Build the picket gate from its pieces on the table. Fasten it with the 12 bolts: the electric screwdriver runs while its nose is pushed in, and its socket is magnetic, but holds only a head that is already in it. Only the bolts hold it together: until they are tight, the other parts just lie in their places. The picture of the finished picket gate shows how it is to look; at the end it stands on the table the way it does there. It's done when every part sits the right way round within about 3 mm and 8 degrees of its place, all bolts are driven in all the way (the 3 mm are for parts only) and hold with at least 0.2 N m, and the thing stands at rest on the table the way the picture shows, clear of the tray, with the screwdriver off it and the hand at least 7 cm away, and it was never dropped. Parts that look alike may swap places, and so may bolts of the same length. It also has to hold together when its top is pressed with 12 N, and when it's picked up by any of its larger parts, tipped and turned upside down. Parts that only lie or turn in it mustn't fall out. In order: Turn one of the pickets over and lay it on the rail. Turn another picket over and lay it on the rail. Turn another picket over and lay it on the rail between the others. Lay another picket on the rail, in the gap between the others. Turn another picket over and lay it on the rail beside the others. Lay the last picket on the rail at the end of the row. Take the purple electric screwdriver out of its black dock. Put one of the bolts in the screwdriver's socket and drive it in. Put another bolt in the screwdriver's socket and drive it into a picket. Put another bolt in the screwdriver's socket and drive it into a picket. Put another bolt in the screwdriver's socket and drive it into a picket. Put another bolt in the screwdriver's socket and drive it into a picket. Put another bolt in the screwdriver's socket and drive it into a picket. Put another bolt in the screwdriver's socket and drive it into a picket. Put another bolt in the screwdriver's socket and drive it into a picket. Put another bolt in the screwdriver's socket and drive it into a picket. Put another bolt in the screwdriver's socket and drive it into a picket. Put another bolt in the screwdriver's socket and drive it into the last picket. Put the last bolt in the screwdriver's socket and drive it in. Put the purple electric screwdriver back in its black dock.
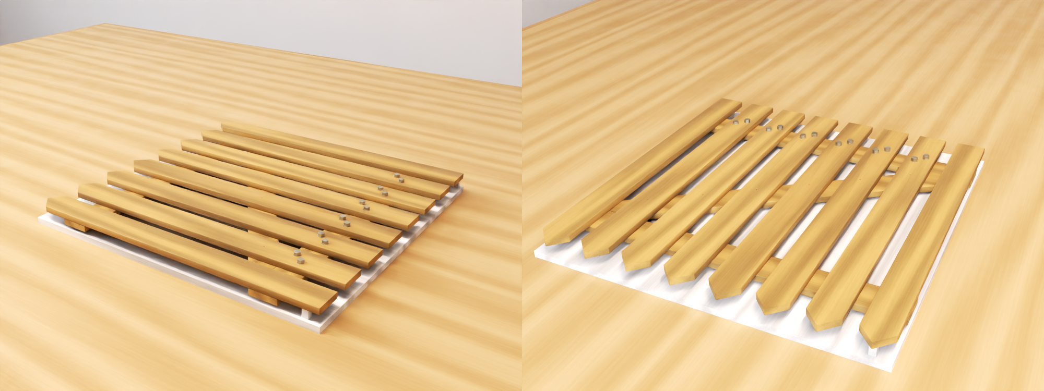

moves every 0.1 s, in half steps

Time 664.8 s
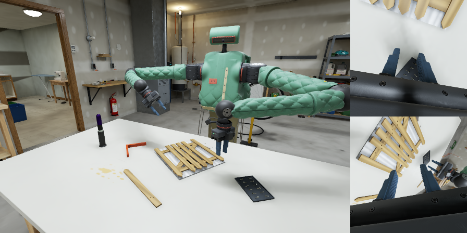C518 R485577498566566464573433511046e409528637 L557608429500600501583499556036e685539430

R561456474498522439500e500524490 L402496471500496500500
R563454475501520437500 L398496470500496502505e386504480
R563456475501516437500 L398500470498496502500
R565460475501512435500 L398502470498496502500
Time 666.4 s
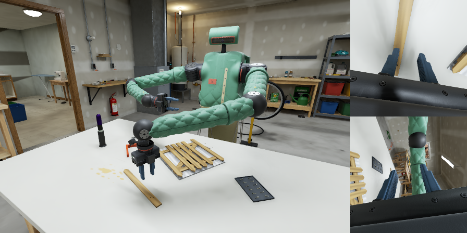C518 R508563488587500451499400499046e410550630 L471623404501600502576498565038e594548438

L464524486
L483518491
L497508495
hold
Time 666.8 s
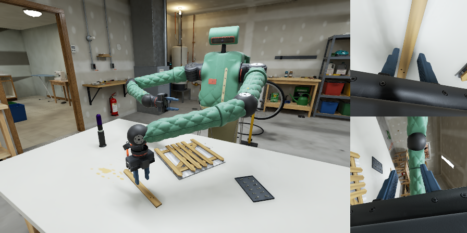C518 R508563488587500451500400499046e410550630 L467626402500600501576499565038e586550442

hold
hold
hold
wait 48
L504500501
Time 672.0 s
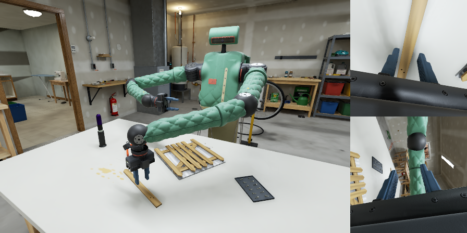C518 R508563488587500451500400499046e410550630 L467627402500600501576499565038e586550442

L504504501498498500500
L504512503
L502518502
L502524502
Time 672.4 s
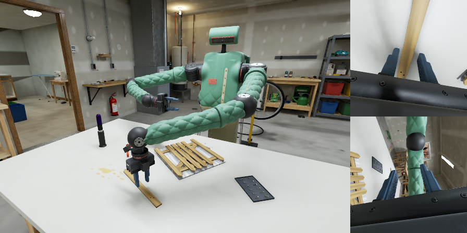C518 R508563488587500451500400499046e410550630 L467630402501600500575500566038e586551443

L502528502
L504526503
L504516501
L504510501
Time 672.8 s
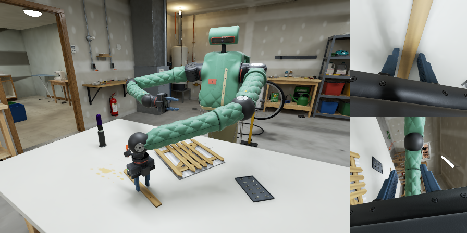C518 R508563488587500451500400499046e410550630 L467636402500600500575500566038e585554444

hold
L502500502
hold
hold
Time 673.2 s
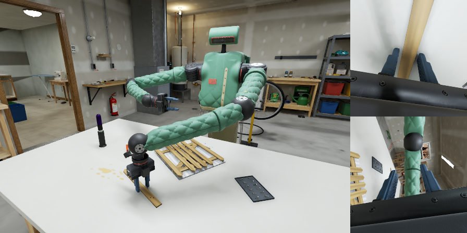C518 R508563488587500451500400499046e410550630 L467637402500600500575500566038e584555445

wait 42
L504496501500500500462
hold
hold
hold
hold
hold
hold
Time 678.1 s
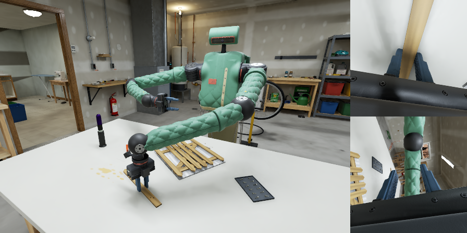C518 R508563488587500451500400499046e410550630 L467637402501600500575499566026e584555445

R511496498 L502490502
R517496495 L502482502
R526496488 L504468503502498502500
R531496485 L508454503503496505500
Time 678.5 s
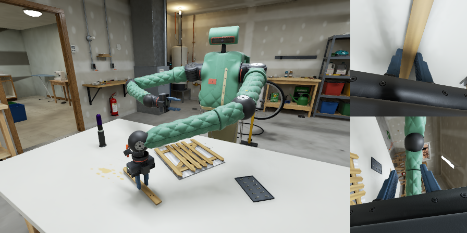C518 R511562486587500451499400499046e410550628 L467632403500600501574500567026e585553444

R533498485 L513442508507488509500
R526500490 L522436516510478514500
R517498495 L530432526517468519500
L535432532524460525500
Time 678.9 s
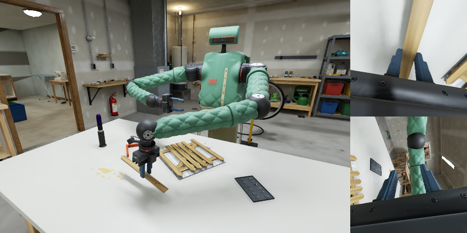C518 R515563484587500451500400499046e411552623 L470621406490599506564502577026e598550437

R504498501 L538432537529456529500
Re499498492 L540434537531454530500
L544434540536452527500
R502496500 L543436542540454525500
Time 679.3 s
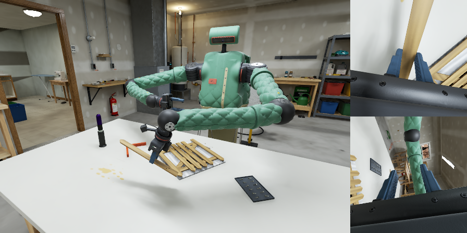C518 R515563484587500451500400499046e410551623 L479605414463590521531490594026e621554431

L545436542545456524500
L548436541545460522500
L550436539547462520500
R506498501 L550438539549462521500
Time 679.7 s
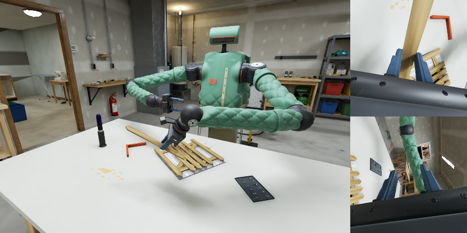C518 R515563484587500451500400499046e410551623 L489592422442574534506463592026e643562430

R511498498 L550442541551466519500
R516498493 L552444541554470518500
R520496489 L554444542556472516500
R524496488 L556444542558474514500
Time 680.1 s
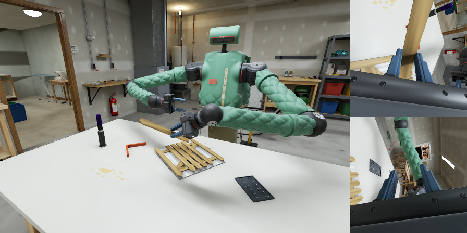C518 R518563483587500451500400499046e410552620 L499582430427554542494434575026e661571434

R529498487 L558444543558478514500
R528498489 L560446543560482515500
R522498490 L561448543563484513500
R516498493 L561450543563488511500
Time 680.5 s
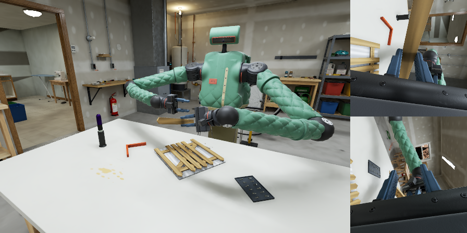C518 R523563480587500451500400499046e411553615 L511571438416527548493408539026e678580440

R511496496 L552456541557492512500
R506496499 L538464539549494511500
L520474534537496507500
R502498500 L505482529526500504500
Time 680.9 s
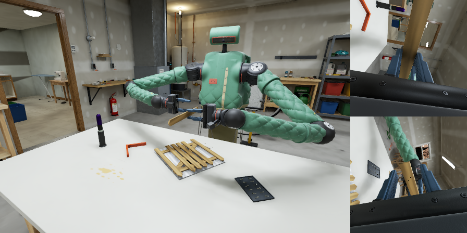C518 R524563479587500451500400499046e411554614 L519563446413504549498400505026e687588447

L494490521513500504500
L489496514
L493498507
hold
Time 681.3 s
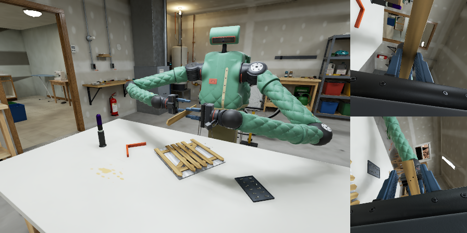C518 R524563479587500451499400499046e411554613 L517562449413500549499400499026e686590448

hold
hold
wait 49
R504498501500500502500
R509498497
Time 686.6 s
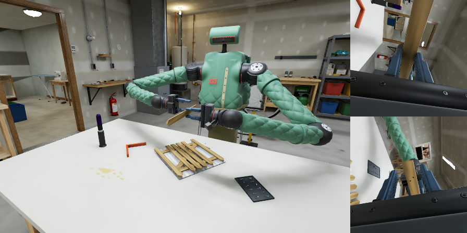C518 R524563479587501451500400499046e411553613 L517562449413500549499400499026e686590448

R515498495500500502500
R520498491502500502500
R524498490502500502500
R526498488502498502500
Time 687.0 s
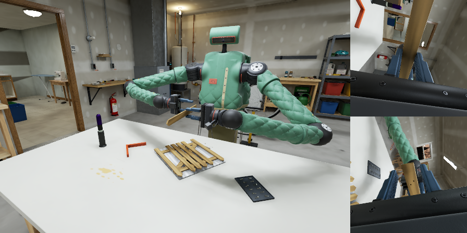C518 R528563477587502451501400498046e411553609 L517562449413500549499400499026e686590448

R526498488
R520498489500500502500
R515498495 L502496502
R511498498
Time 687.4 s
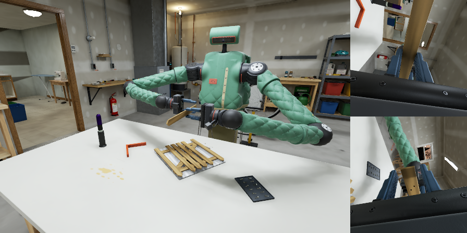C518 R532563475588503452502400498046e411553604 L517562449413500549499400499026e686590448

hold
R504498501
R502498500500500500460
R502498502500500500460
R502496502500500500460
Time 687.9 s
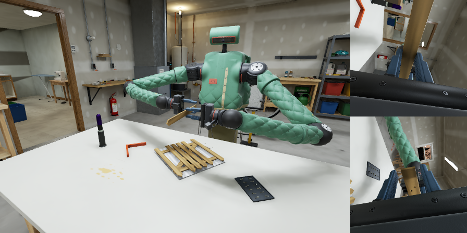C518 R532563475588503452502400498040e411553604 L517562449413500549499400499026e686590448

R502496502500500500460
hold
hold
hold
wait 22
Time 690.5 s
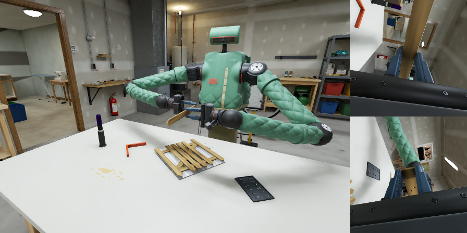C518 R532563475588503452502400498026e411553604 L517562449413500549499400499026e686590448

hold
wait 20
L502496502500500500515
L502498502500500500512
hold
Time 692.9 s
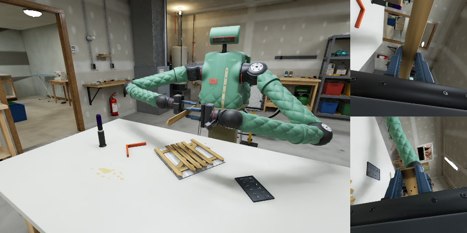C518 R532563475588503452502400498026e411553604 L517562449413500549499400499037e686590448

hold
L504496501
L509496497
R502498500500500502500 L517496493
